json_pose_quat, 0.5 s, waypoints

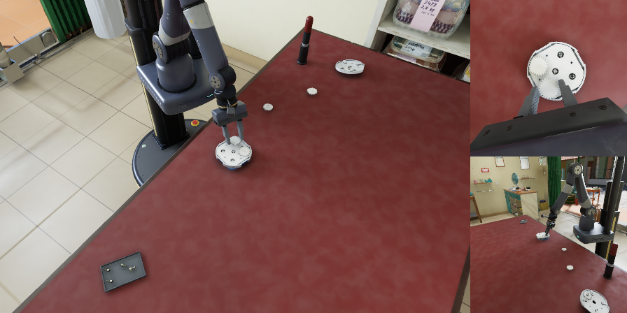R 459 24 56, 38 -4 -92, -10 -100 0, 41. Base. Camera 1134 -415 966, -52 34 -78, 55 84 0
{"arm": {"position": [0.459, 0.024, 0.056], "rotation": [0.010, 0.980, -0.047, 0.193], "gripper": 0.041}, "base": [0.000, 0.000, 0.000]}

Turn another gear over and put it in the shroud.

{"arm": {"position": [0.460, 0.023, 0.052], "rotation": [0.007, 0.981, -0.043, 0.190], "gripper": 0.031}}
